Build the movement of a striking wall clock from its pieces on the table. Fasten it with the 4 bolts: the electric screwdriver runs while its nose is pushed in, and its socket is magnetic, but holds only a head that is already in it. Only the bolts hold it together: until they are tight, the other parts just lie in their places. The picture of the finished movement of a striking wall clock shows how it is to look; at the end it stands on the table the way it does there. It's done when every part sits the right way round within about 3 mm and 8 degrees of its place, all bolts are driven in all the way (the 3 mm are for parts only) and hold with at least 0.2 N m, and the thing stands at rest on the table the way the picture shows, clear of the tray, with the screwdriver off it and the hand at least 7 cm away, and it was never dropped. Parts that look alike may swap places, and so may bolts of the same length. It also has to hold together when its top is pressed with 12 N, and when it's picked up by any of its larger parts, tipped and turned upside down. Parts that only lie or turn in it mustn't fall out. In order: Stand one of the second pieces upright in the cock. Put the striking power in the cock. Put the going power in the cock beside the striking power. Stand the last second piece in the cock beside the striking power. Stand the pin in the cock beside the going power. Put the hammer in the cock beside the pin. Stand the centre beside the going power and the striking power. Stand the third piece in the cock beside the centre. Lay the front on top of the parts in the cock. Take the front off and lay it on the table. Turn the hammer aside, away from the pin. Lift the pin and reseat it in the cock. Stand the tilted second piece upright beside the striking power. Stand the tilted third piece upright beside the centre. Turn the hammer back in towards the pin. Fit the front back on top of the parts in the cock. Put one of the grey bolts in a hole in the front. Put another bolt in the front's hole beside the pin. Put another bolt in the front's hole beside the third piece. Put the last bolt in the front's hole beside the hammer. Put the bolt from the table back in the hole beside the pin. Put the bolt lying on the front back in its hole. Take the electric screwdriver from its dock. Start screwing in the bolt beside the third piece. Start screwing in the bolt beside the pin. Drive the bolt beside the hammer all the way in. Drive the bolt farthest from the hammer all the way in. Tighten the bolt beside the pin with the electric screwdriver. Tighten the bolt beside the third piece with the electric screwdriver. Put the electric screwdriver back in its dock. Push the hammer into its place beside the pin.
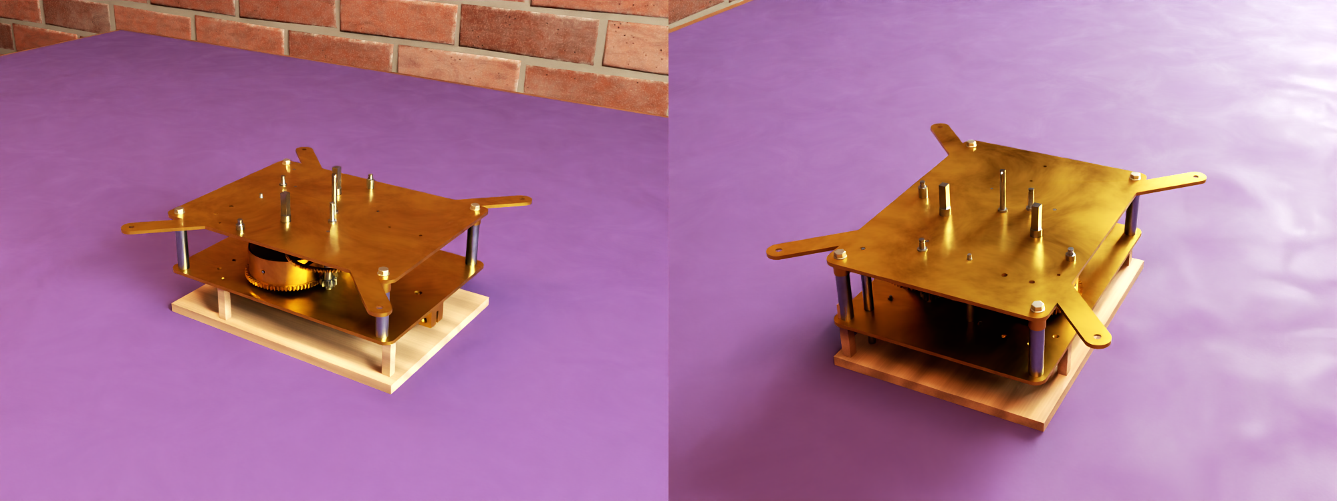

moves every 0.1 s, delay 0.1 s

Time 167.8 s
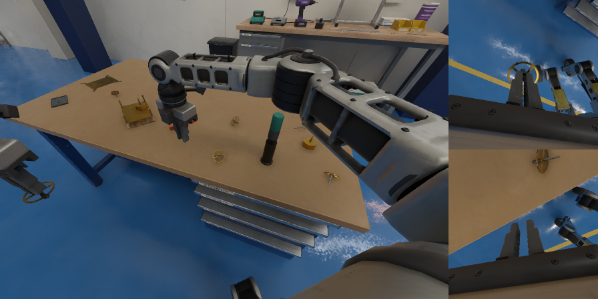C545 R466590349501600500581500441014e532531321 L400578295501600500600499491004e375536228 E480545

R493501497500499500500 L496501494
R497499500
L500502499
hold
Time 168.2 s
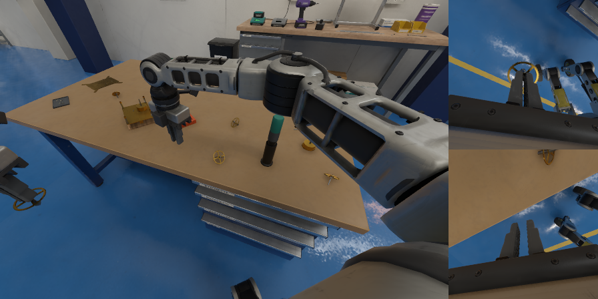C545 R463590348500600500582500443014e529532320 L398579292501600500600499494004e374535225 E480545

hold
hold
hold
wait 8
R504494503500501500527
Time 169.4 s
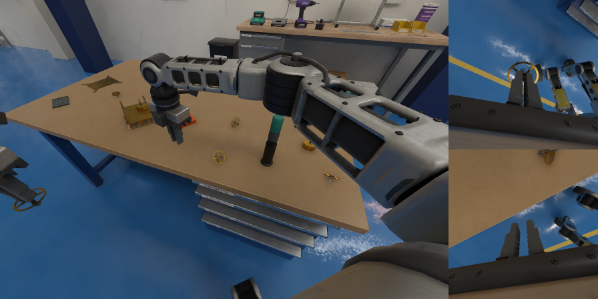C545 R463590348500600500582500443014e529532320 L398579292501600500600499494004e374535225 E480545

R512483508500502499500
R523480516500505498529
R533487525501508497500
R539496530501509497500
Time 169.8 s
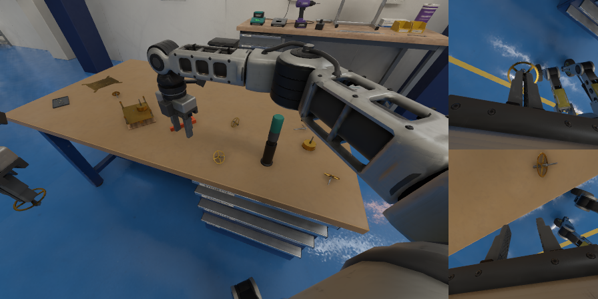C545 R470584353502600501579499439044e532529321 L398579292501600500600499494004e374535225 E480545

R541500530501509497500
R542501528501509497500e520497503
R543501528501509497500 Le500500500
R544500528501509496500
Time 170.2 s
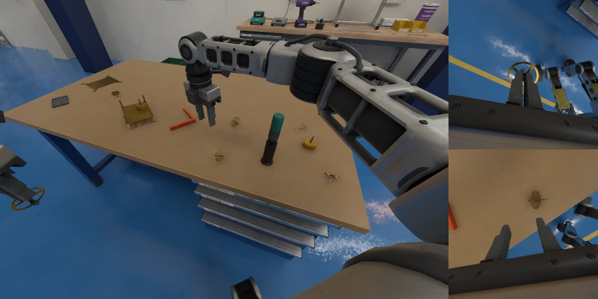C545 R488582366507600502570496428044e541526323 L398578292501600500600499494004e374534225 E480545

R546499525502509496500
R547501522502509496500
R547498520502510497500
R548498515502510497500
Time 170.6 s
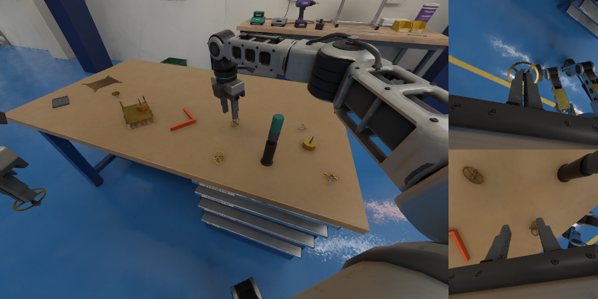C545 R508583377512599502559495419044e550527323 L398579292501600500600499494004e374535225 E480545

R550498511502509497500
R551499506502509497500
R551500500502509497500
R551501497502508497500
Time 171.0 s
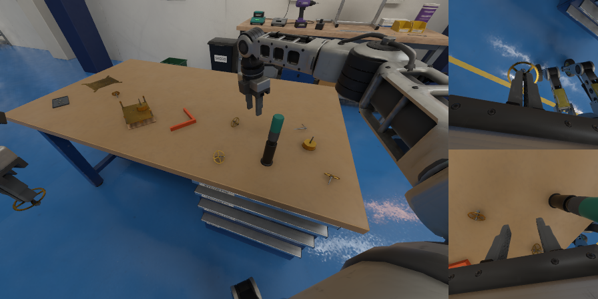C545 R530583381517599503546495411044e563527323 L398579292501600500600499494004e374535225 E480545

R551500497502508497500e536496490
R552500496502509497500 Le500500500
R552501495502509497500
R553501494502509496500e531499485
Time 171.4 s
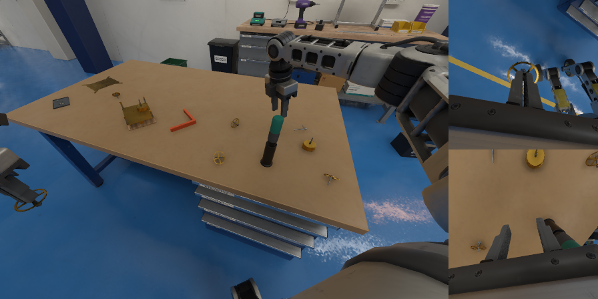C545 R553584379522598504534496406044e579526318 L398580292501600500600499494004e374535225 E480545

R553499494503508497500
R551505494502508497500
R547514496502508497500
R536527498502506498500
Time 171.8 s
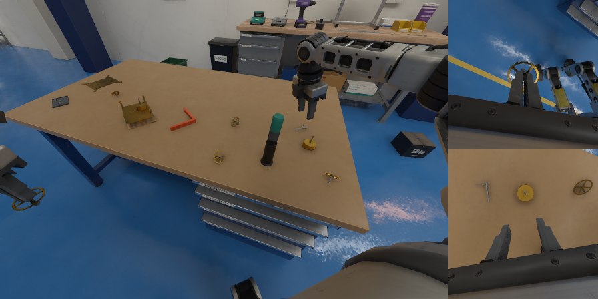C545 R576584377527596505522499402044e593526311 L398578292501600500600499494004e374535225 E480545

R520540500501503499500
R508544501e496512502
R501539501 Le500499500
R499526500e496508503
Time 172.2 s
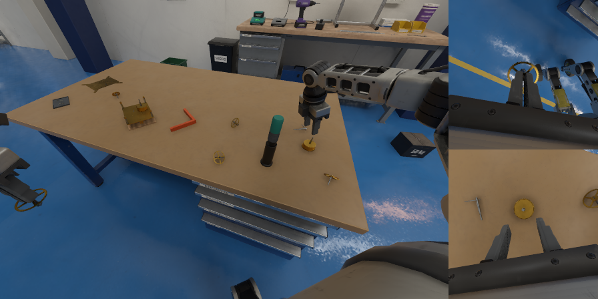C545 R584603377528596504517499402044e596534309 L398580292501600500600499494004e374536224 E480545

R500512500
hold
hold
hold
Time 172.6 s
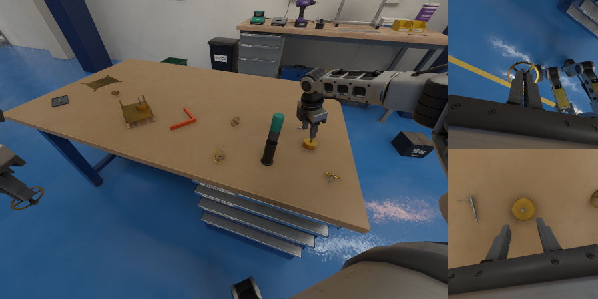C545 R584605377528596505518500402044e594533310 L398578292501600500600499494004e374535225 E480545

hold
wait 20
R501501500501503501495
R503501501502509504500
R505500500502513506496
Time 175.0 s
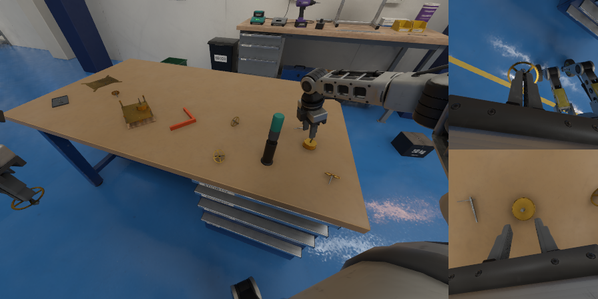C545 R584605377527596505514501401039e595533310 L398578292501600500600499494004e374535225 E480545

R506500499502515507500
R506500499502516507495
R505500500502516507500
R505500500502516507495
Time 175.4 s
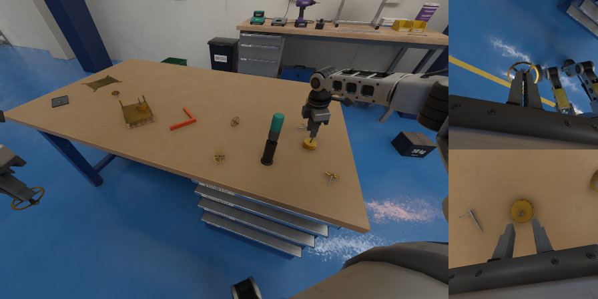C545 R586605377518598503491504401030e596534309 L398578292501600500600499494004e374535225 E480545

R504500501501515507500
R505500501501515507495
R505500501501516507500
R506500501500516507496
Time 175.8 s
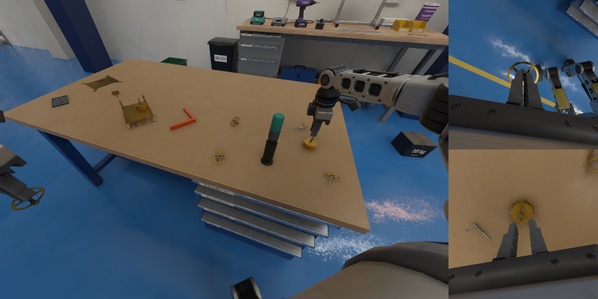C545 R588605377508600501467504406020e598535308 L398578292501600500600499494004e374535225 E480545

R505500501499514506500
R503500500499510504500
R501500500
hold
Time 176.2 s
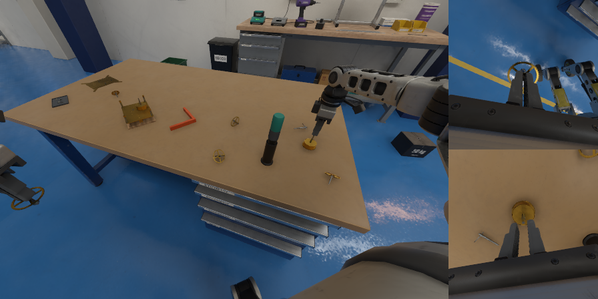C545 R590605377500600500450500413016e598535307 L398578292501600500600499494004e374535225 E480545

hold
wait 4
R500503500
R500510499501500501500
R500515499
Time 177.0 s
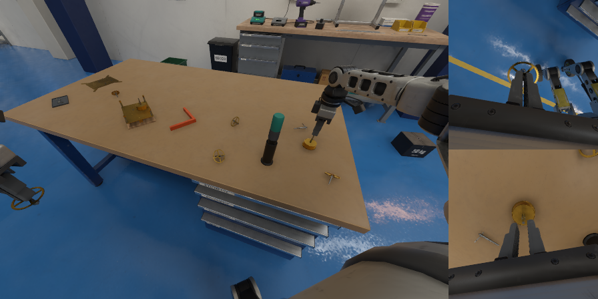C545 R590605377500600500450500413016e598536308 L398578292501600500600499494004e374535225 E480545

R500515499
R500511500
hold
R500501500
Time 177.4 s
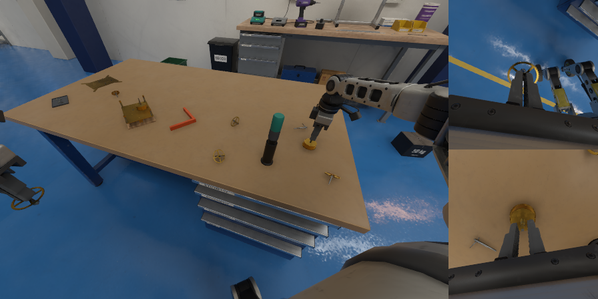C545 R590611377499600501450500413016e597538307 L398578292501600500600499494004e374535225 E480545

R500500500500500500484
hold
hold
hold
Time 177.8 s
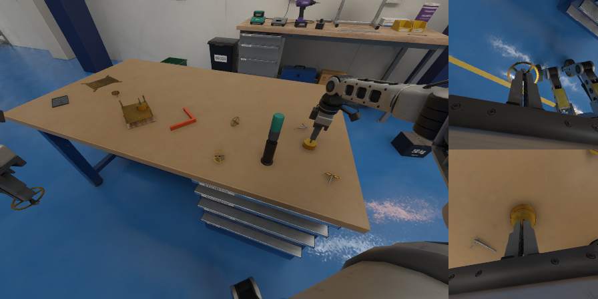C545 R590612377499600501450500413004e597538308 L398578292501600500600499494004e374535225 E480545

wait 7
R500496500
R501490500
R501479501e503488499
R500470501
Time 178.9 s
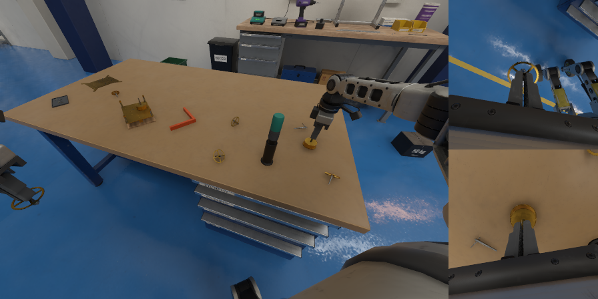C545 R590610377499600500450500413004e598538307 L398578292501600500600499494004e374535225 E480545

R500468500
R500472499
R500482500
R499492500
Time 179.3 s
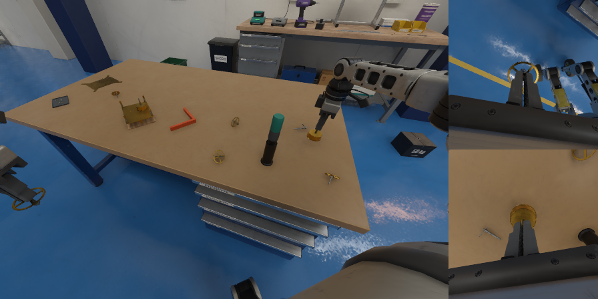C545 R591598377499600501450500413004e600533306 L398579292501600500600499494004e374535225 E480545

R500498500
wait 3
R500500500
hold
hold
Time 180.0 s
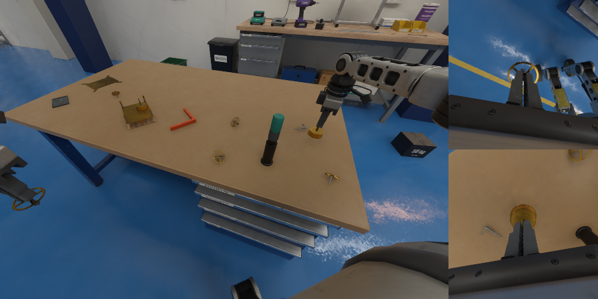C545 R591596377499600501450500413004e600532306 L398578292501600500600499494004e374535225 E480545

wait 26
R498497499500498500500
R494489496500492500500
R490482493500486500500
R487478491500483500500
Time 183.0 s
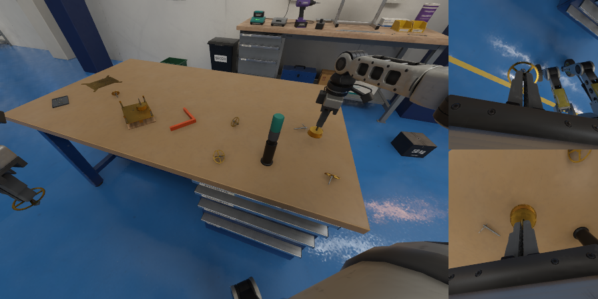C545 R589594376499600500455500411004e601531305 L398578292501600500600499494004e374535225 E480545

R487477491500483500500
R488477492500483500500
R487477492500482500500
R487477492500482500500
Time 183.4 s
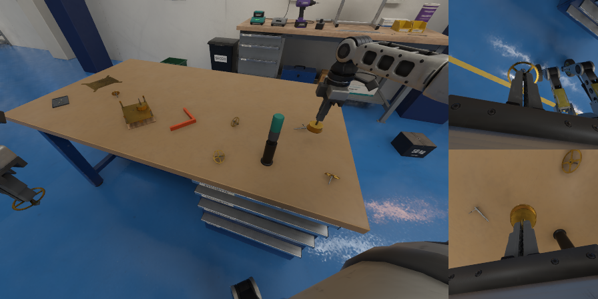C545 R584585373499600501479500402004e603529303 L398578292501600500600499494004e374535225 E480545

R488477491499482500500
R487476491499482500500
R486477491500482500500
R486477490500482500500e501491498
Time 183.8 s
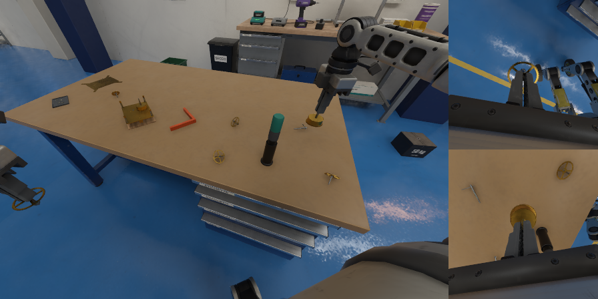C545 R578574369499600500507500400004e604526302 L398578292501600500600499494004e374535225 E480545

R486477490500482500500
R485479491500482500500
R485480491500482500500
R486480491500482500500
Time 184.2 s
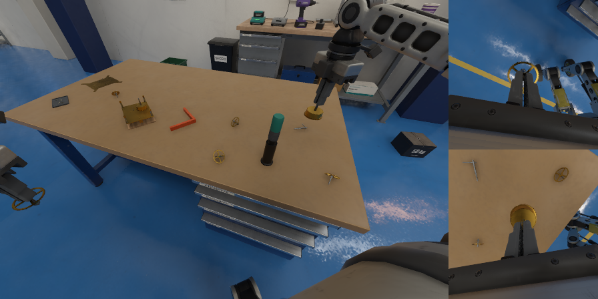C545 R572565365499600500534501406004e605523301 L398578292501600500600499494004e374535225 E480545

R486481490500483500500
R486483490499483500500
R487486490499482500500
R487488491500482500500
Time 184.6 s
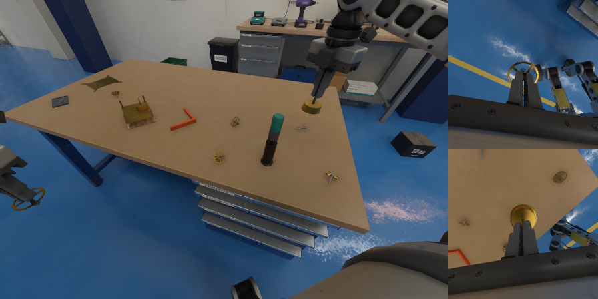C545 R566557360500600500558500419004e604521302 L398578292501600500600499494004e374535225 E480545

R487490491500482500500
R487492491500482500500
R487494491500482500500e499495500
R487496491500482500500
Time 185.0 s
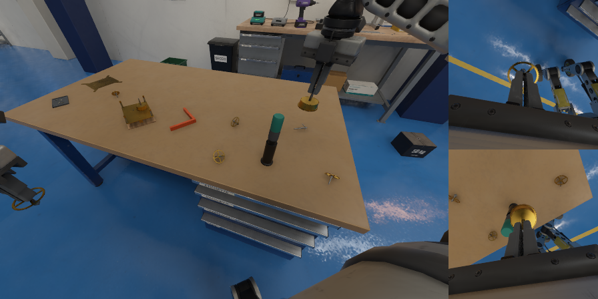C545 R560552356500600500578500438004e603520303 L398578292501600500600499494004e374535225 E480545

R487498491500483500500
R487498492500483500500
R487498492500482500500
R487498491499482500500
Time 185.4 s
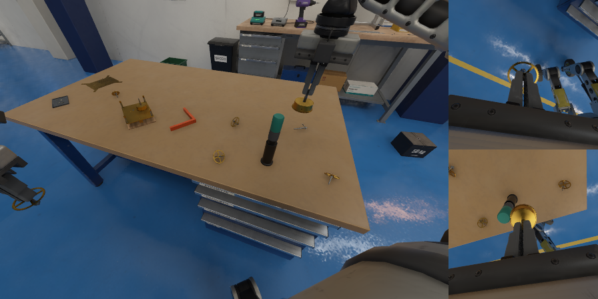C545 R554551353500600500592500461004e602519303 L398578292501600500600499494004e374535225 E480545

R487499491499482500500
R487499492500482500500
R487498492500482500500
R487497492500483500500
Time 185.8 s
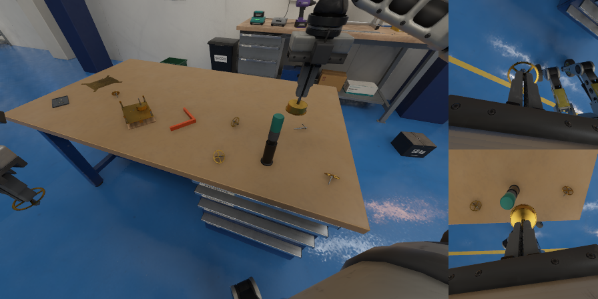C545 R549551349500600500599500488004e601519304 L398579292501600500600499494004e374535225 E480545

R487497492500483500500
R487497491500482501500
R487498491500482501500e497496501
R489498491500484500500
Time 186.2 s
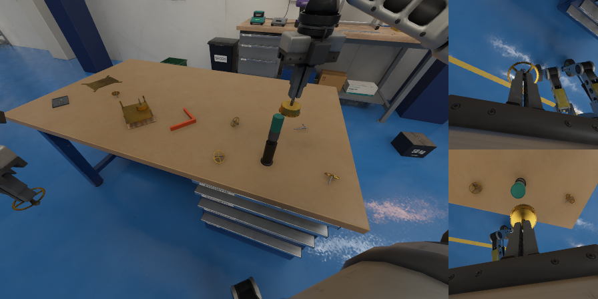C545 R543550345500600500599500515004e599518306 L398579292501600500600499494004e374535225 E480545

R491497492500487500500
R495498495500493500500
hold
hold
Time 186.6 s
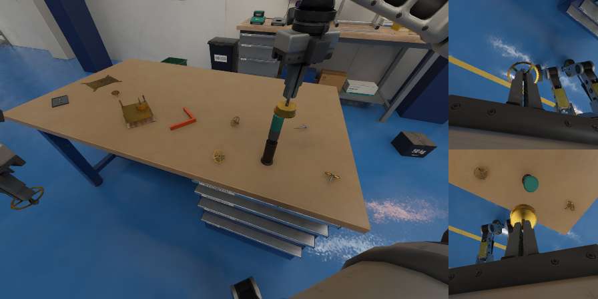C545 R539548342500600500594500533004e598516306 L398578292501600500600499494004e374535225 E480545

R500500500500500500500
hold
B500500501
R498499501500499500500 L499500498 B500500507
R493499502500498500500 L496500493500498500500 B501500518
R485500504500497500500 L491500487500496500500 B502500531
